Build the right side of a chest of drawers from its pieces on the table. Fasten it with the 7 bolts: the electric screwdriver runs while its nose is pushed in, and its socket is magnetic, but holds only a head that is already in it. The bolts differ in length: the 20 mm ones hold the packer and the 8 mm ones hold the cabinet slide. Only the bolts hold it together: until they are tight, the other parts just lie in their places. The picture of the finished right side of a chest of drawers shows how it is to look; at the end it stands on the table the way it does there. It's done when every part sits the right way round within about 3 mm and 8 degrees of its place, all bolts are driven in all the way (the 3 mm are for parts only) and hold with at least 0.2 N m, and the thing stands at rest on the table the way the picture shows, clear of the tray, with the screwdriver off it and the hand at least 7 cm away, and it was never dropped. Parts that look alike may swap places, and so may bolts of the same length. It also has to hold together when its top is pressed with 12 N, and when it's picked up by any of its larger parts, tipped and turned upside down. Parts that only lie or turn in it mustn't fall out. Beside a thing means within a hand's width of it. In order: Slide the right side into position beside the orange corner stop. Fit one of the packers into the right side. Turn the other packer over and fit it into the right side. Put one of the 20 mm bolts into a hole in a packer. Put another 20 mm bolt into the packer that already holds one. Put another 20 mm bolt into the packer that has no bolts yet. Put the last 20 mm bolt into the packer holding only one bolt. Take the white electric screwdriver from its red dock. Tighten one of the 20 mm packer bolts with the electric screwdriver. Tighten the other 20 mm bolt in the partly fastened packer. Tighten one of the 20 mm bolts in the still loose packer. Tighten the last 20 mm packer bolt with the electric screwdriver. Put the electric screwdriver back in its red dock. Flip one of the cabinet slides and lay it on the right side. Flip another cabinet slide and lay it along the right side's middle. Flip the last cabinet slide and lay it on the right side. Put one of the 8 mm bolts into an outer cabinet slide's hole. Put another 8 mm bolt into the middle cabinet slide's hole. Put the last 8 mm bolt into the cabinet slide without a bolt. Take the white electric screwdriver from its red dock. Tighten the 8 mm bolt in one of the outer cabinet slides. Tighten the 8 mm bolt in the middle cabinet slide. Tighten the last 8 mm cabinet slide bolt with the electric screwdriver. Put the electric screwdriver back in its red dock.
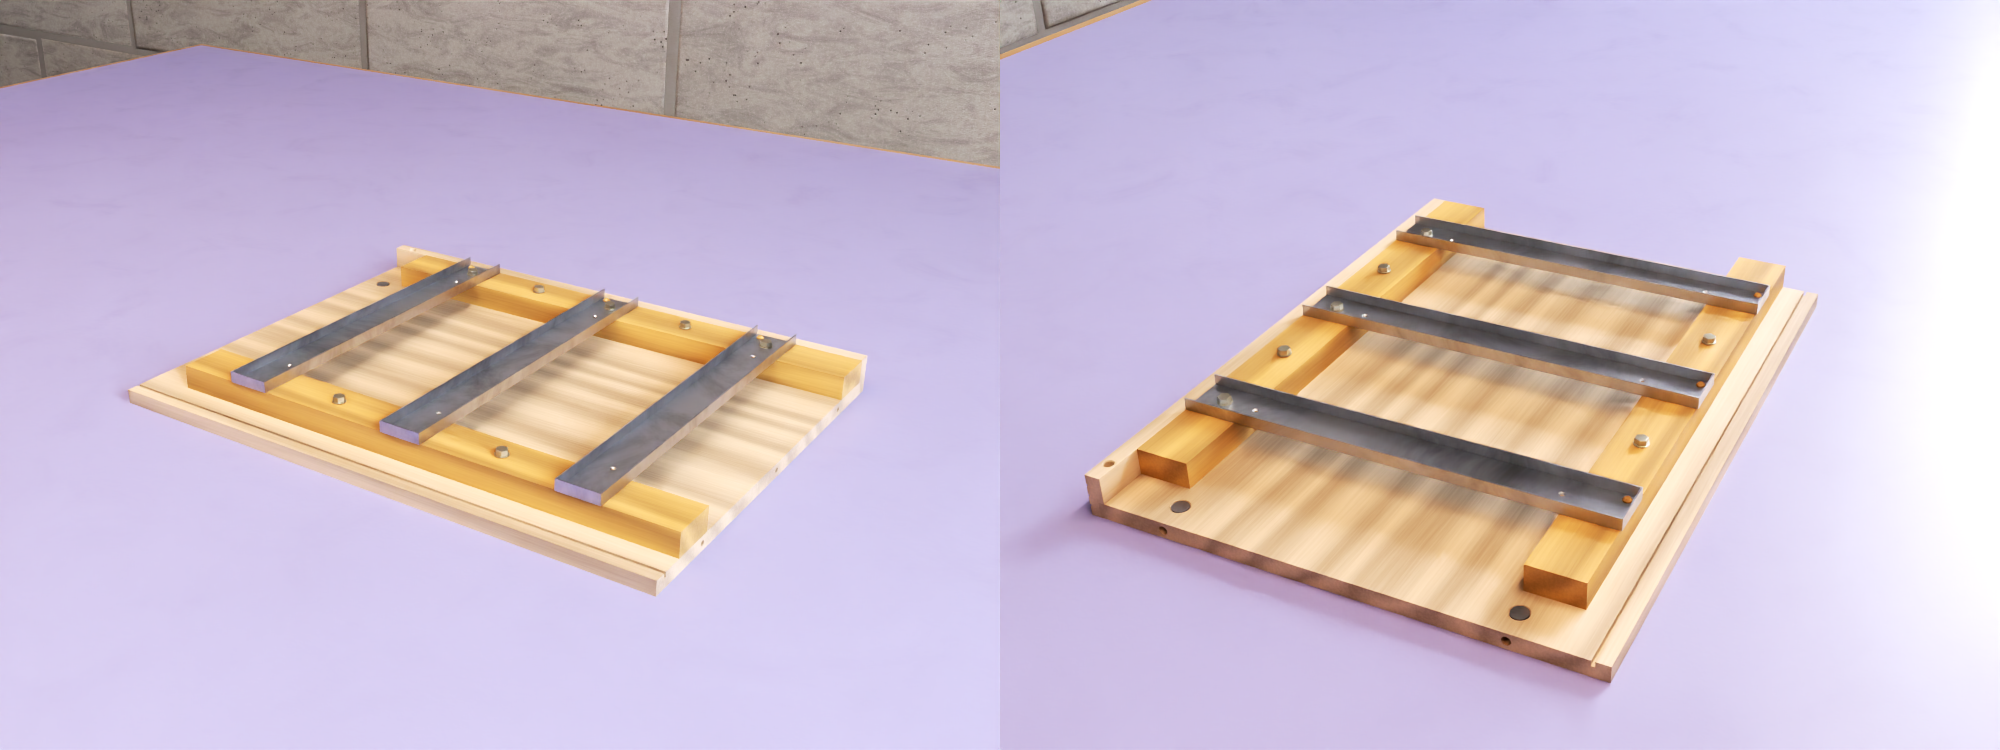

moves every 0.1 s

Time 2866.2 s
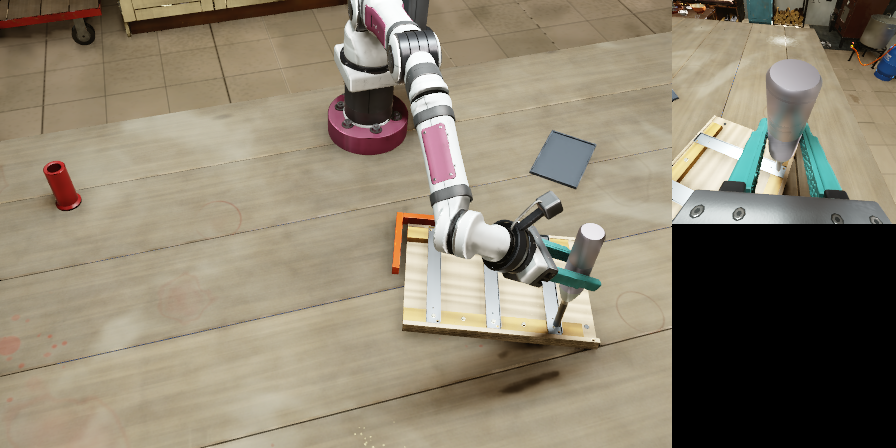C547 R587687397584552515518500402036

R501499498
R500499499500500500500
hold
hold
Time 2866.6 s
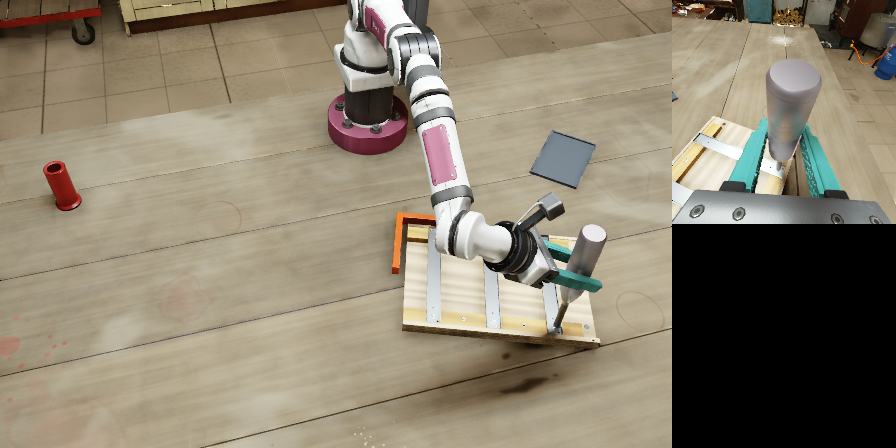C547 R587687396584552515518500402036

hold
hold
hold
hold
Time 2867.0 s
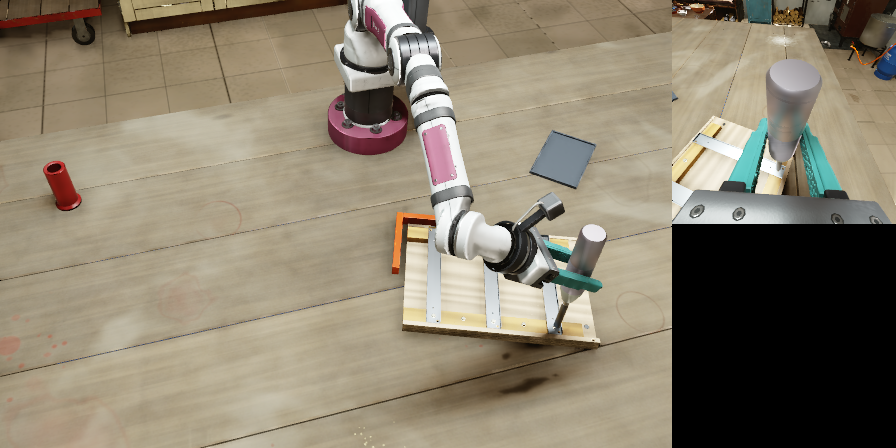C547 R587687396584552515518500402036

hold
hold
hold
hold
hold
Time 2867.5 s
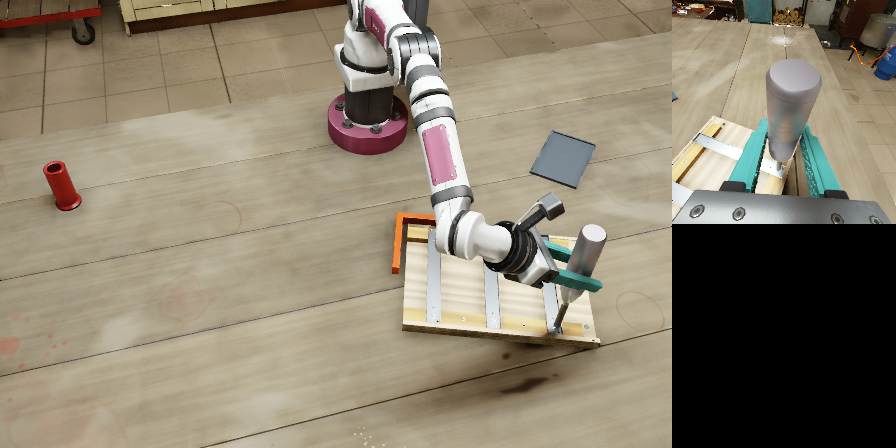C547 R587686396584552515518500402036

hold
hold
hold
hold
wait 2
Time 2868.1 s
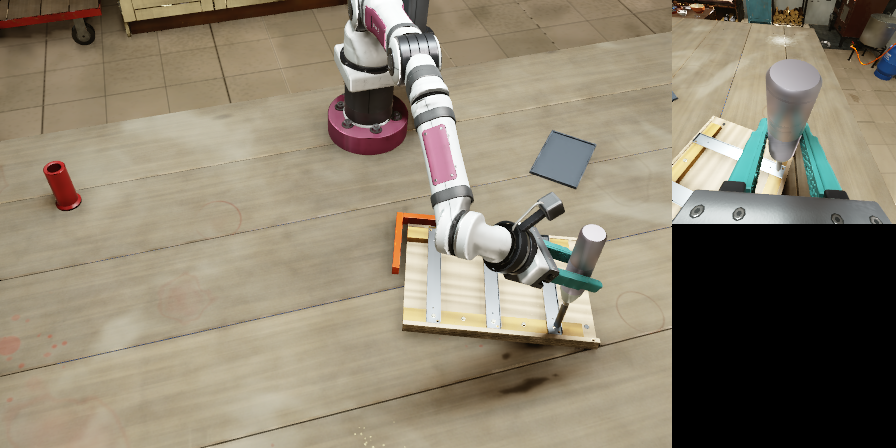C547 R587687396584552515518500402036

hold
hold
hold
hold
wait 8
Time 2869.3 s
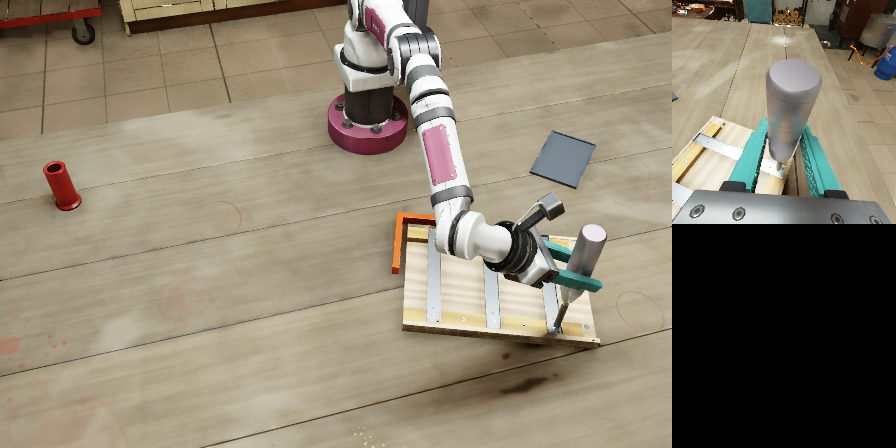C547 R587687396584552515518500402036

hold
hold
hold
hold
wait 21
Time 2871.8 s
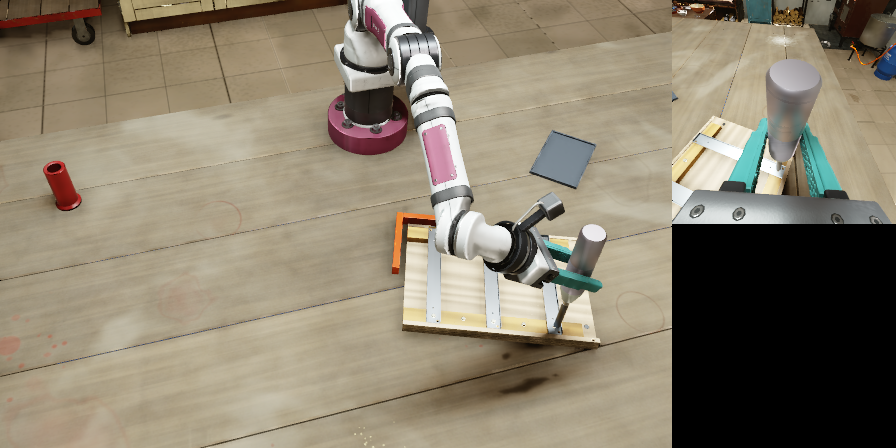C547 R587687396584552515518500402036

hold
hold
hold
hold
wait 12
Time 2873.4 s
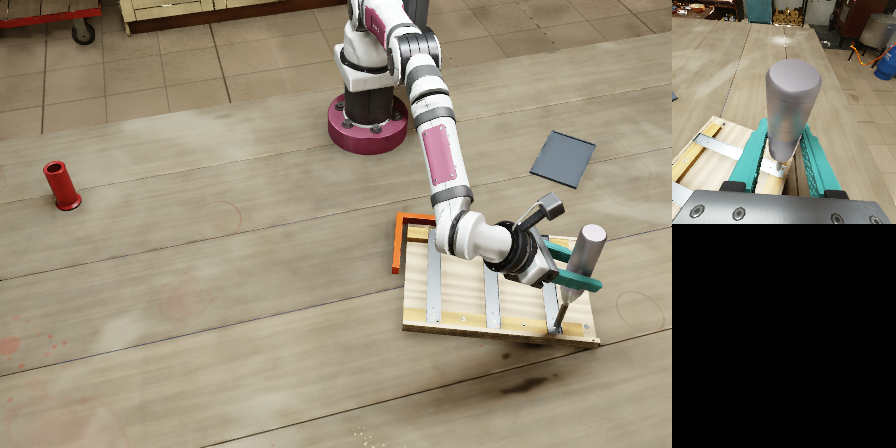C547 R587687396584552515518500402036

hold
hold
hold
hold
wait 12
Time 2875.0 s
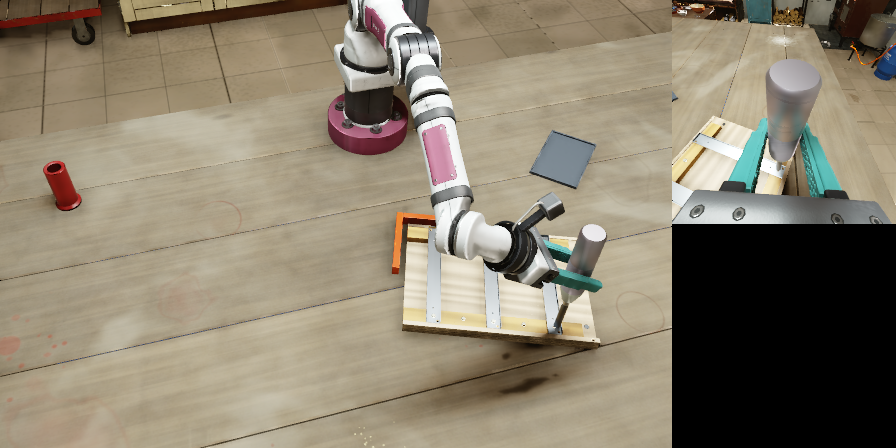C547 R587687396584552515518500402036

hold
hold
hold
hold
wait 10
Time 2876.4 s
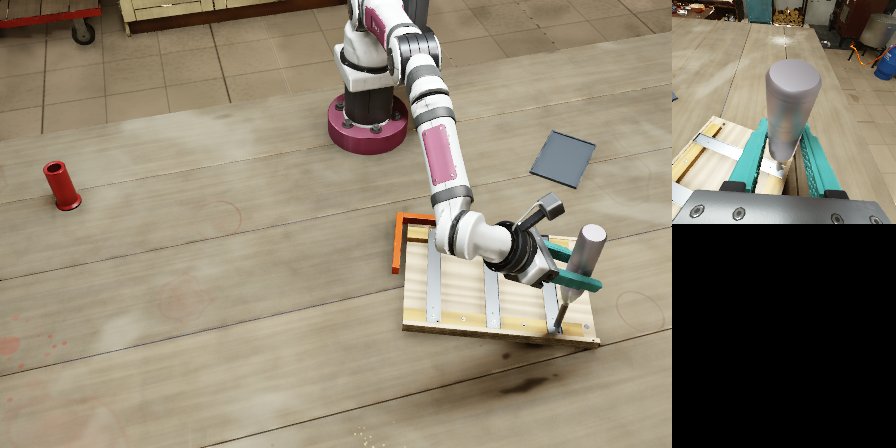C547 R587687396584552515518500402036

hold
hold
hold
hold
hold
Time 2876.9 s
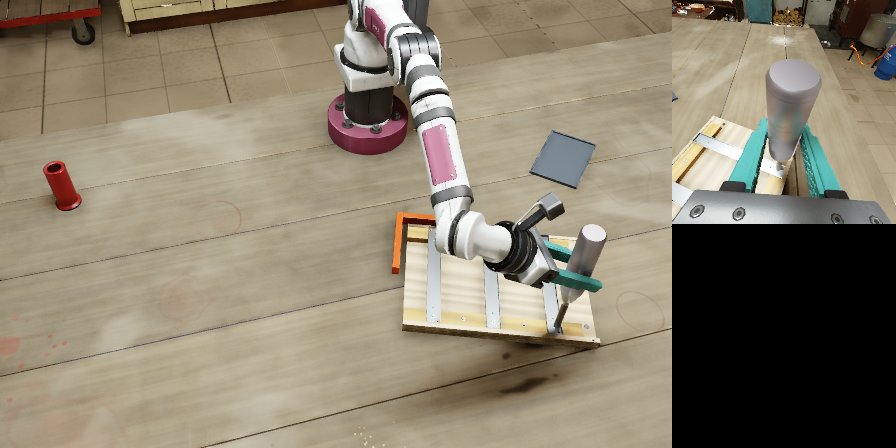C547 R587687396584552515518500402036

hold
hold
hold
hold
hold
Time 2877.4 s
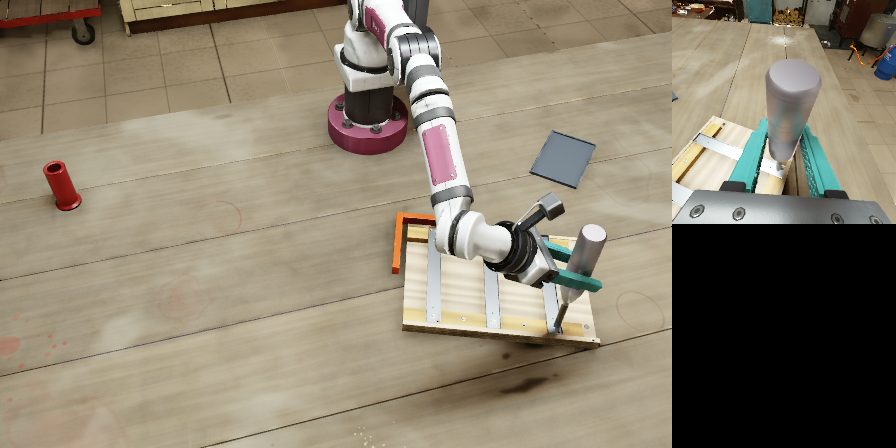C547 R587686396584552515518500402036

hold
hold
hold
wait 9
R500499501500500502500
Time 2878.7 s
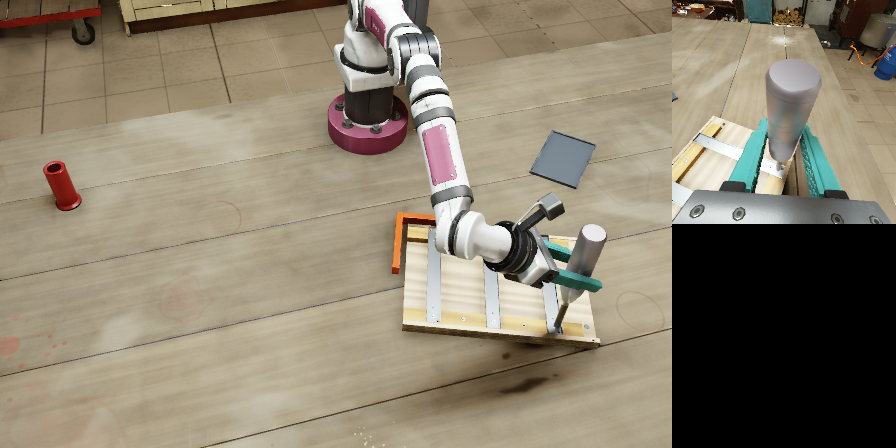C547 R587687396584552515518500402036

R500499501499500503500
R500500501499500503500
hold
R500499500
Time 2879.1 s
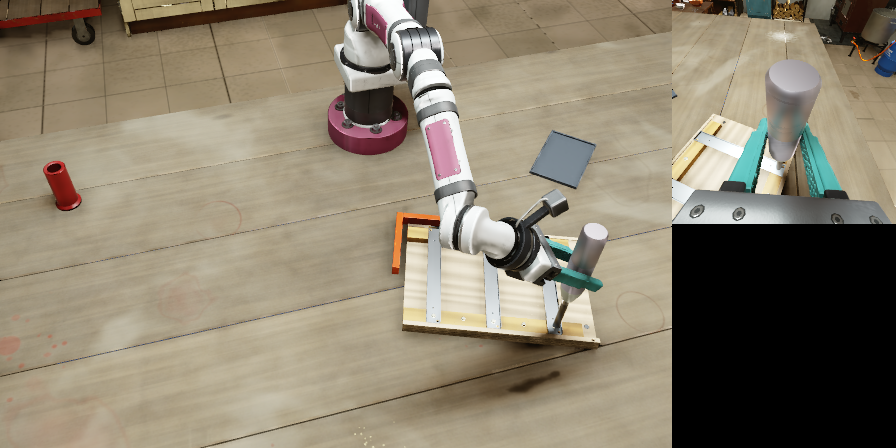C547 R587687397582555515518499402036

hold
hold
hold
hold
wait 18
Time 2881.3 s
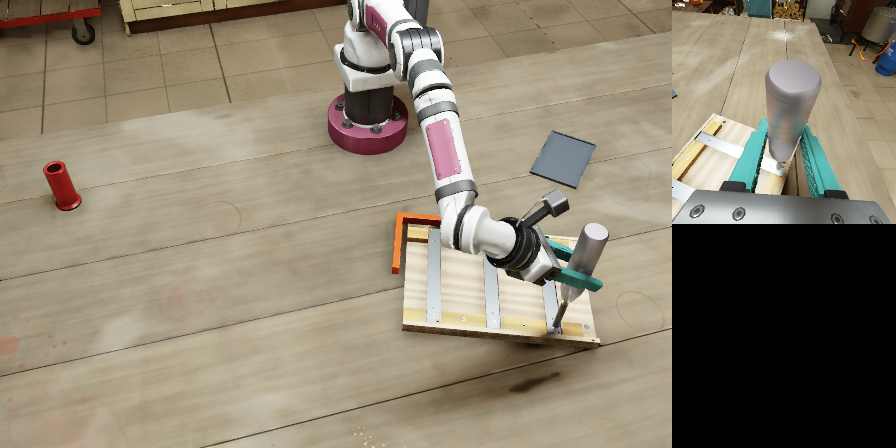C547 R587687397582555515518500402036

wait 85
R499500500
hold
hold
hold
hold
hold
hold
hold
hold
hold
hold
hold
hold
hold
hold
hold
hold
hold
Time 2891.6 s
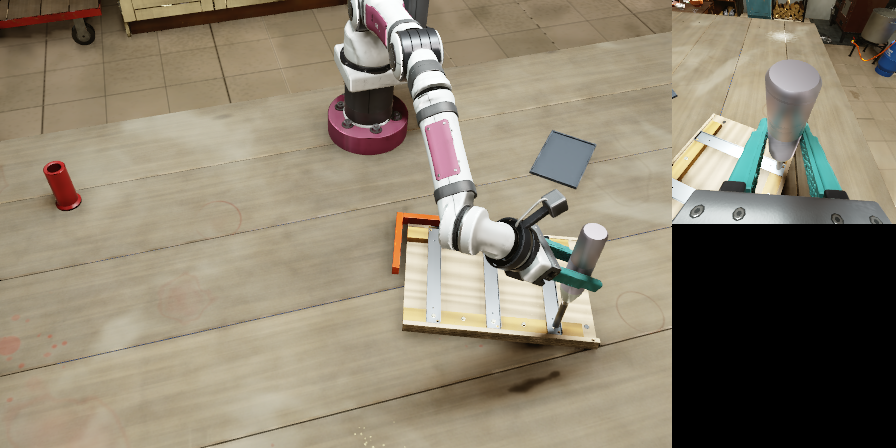C547 R587687397583554515518499402036

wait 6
R499500500
hold
R499499501
hold
hold
hold
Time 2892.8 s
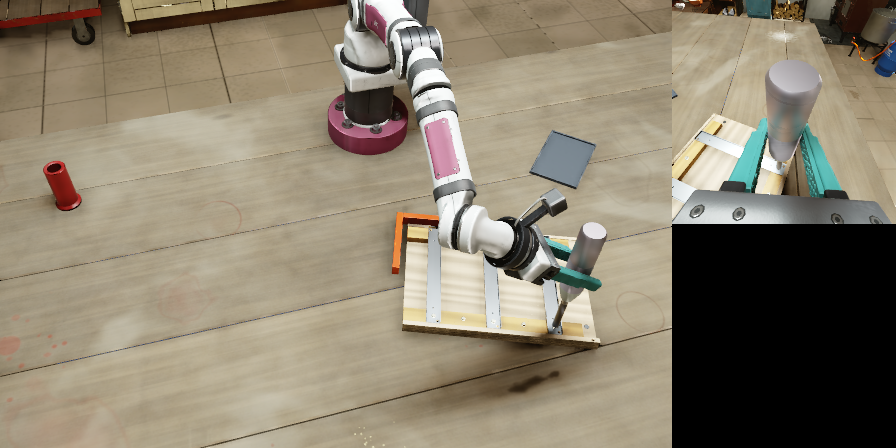C547 R587686397582555515518499402036

hold
hold
hold
hold
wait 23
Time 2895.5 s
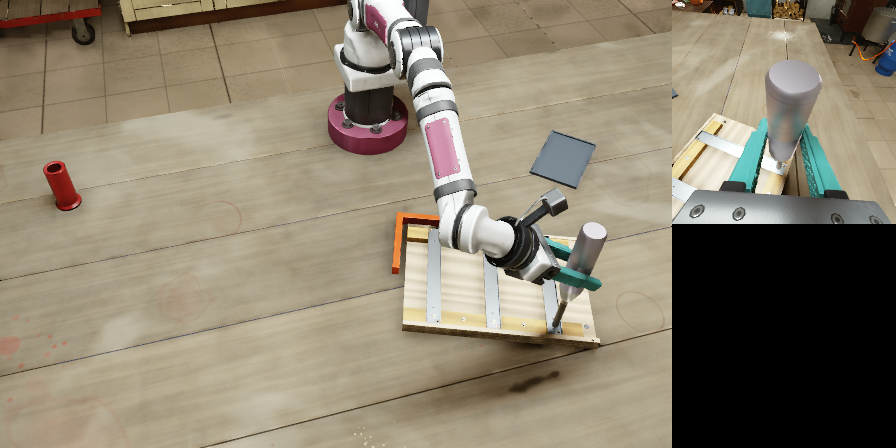C547 R587686397582555515518500402036

hold
hold
hold
hold
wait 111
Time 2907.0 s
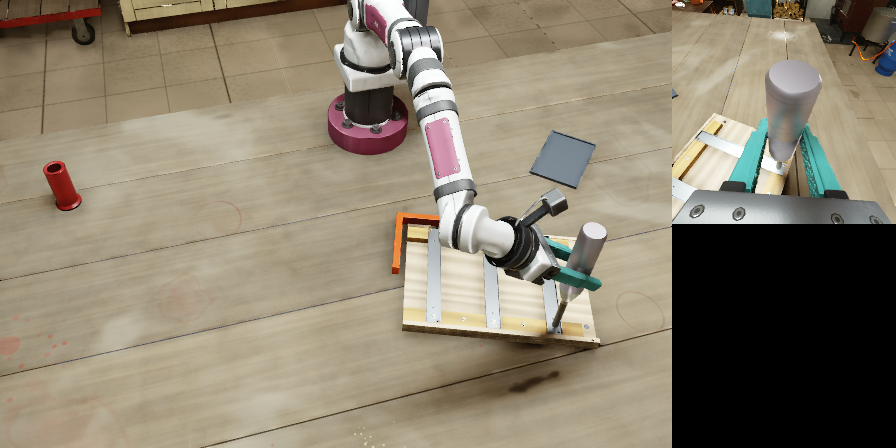C547 R587686397582555515518500402036

hold
hold
hold
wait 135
R499499500
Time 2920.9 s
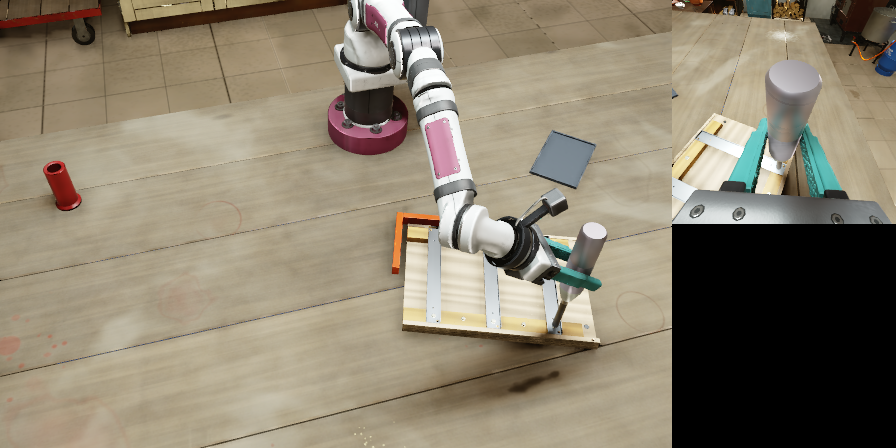C547 R587686397582555515518500402036

R499497499
R500493499
R500491500
R500491500
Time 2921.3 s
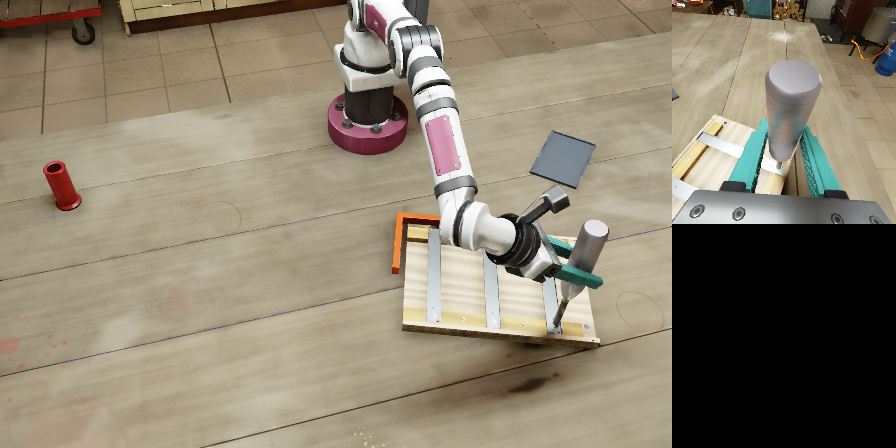C547 R586684397582555515518500402036

R500493500
hold
R500498500500500499500
hold
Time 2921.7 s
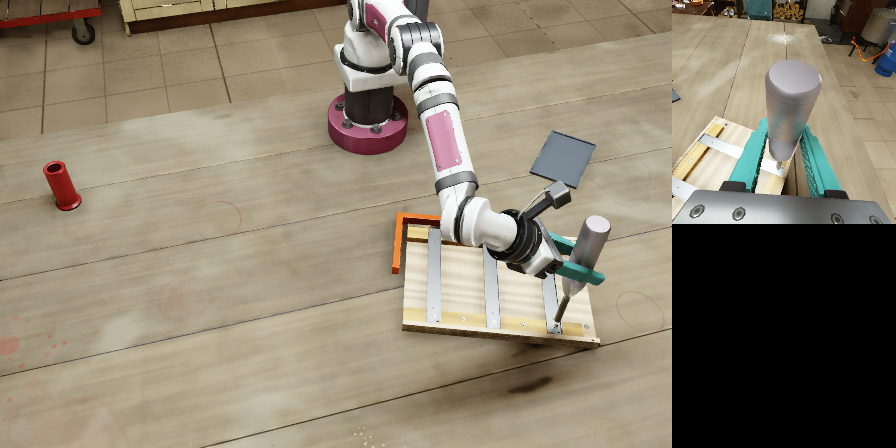C547 R587683397582555515518500402036

hold
hold
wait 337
R503499500500501503500
R508500499499503506500
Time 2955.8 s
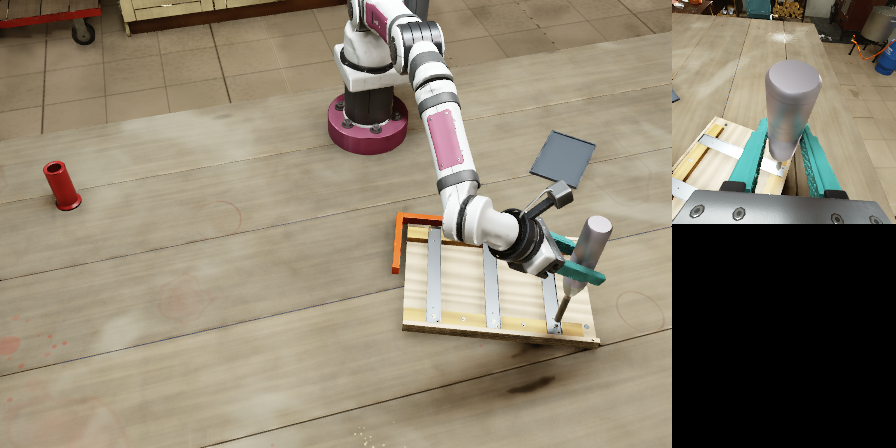C547 R587683397581557514517500401036

R516501498498506511500
R523503496497509517500
R528505497497512522500
R530508497497513523500
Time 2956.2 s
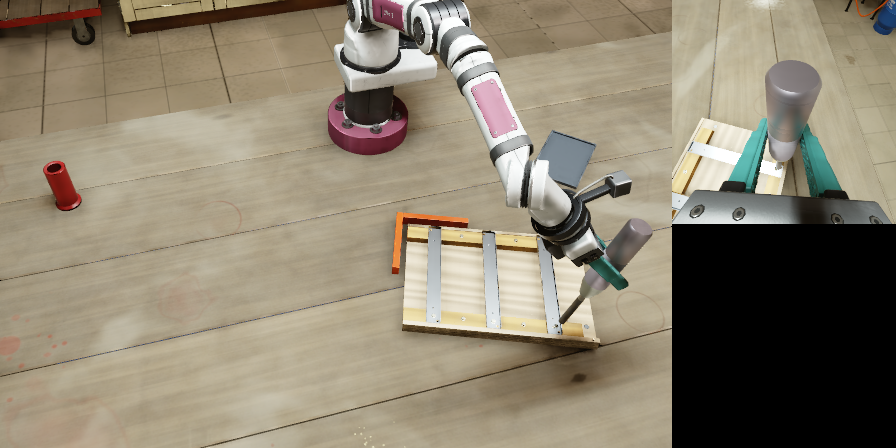C547 R597685396565576502504499400036

R527511498497512520500
R521512498498509515500
R513510499499506509500
R506507499499503505500
